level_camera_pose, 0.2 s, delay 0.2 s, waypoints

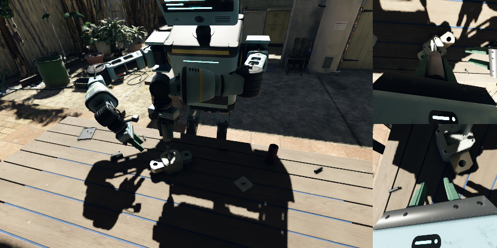R -234 594 728, 49 86 12, 25 -1 -97, 44. L -100 486 659, 0 100 0, -90 0 45, 33. Base. Camera 690, -2 55 83, 100 4 0
R442649432549586512525499403044 L475621415500600500410500545033 B500500500

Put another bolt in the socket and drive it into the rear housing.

R417654438515599507546500411052 L475621415500600500410500545023 B500501500
